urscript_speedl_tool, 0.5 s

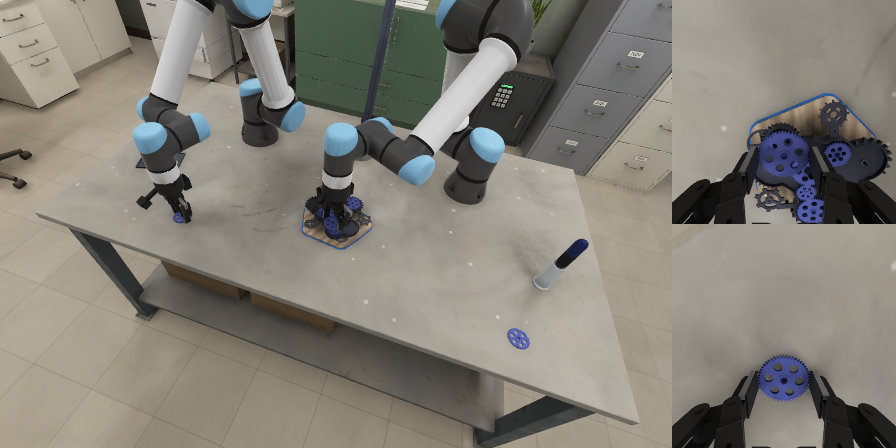R -431 775 702, 0 100 0, -74 0 67, 55. L 44 706 645, 1 100 0, -66 1 75, 55. Camera 796, 6 75 66, 100 -7 0

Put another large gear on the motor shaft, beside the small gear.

speedl(in_tool([0.000, 0.000, 0.000, 0.00, 0.00, 0.00]), a=5) # right
rq_move(95) # right
speedl(in_tool([-0.053, 0.157, -0.001, -0.02, 0.00, -0.66]), a=5) # left
rq_move(110) # left
